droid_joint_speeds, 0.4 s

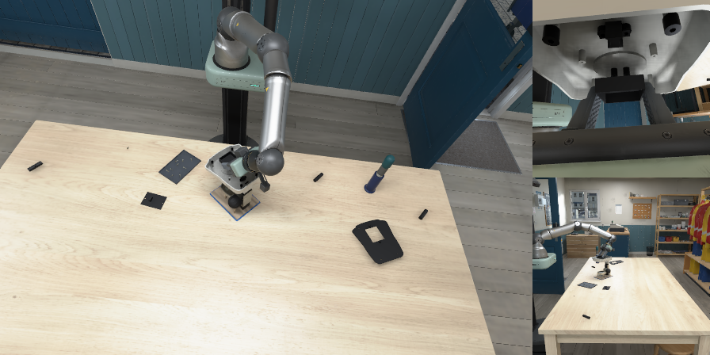R joints -31 69 -35 55 4 99 136, 598 77 974, -48 -54 -70, 75 -66 0, 49. Torso joints 588. Base. Camera 1219 159 1788, -57 4 -82, -7 99 9

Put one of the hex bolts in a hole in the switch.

[0.00, 0.04, 0.01, 0.00, 0.01, -0.03, 0.01, 0.64, 0.000, 0.000, 0.000, 0.000]
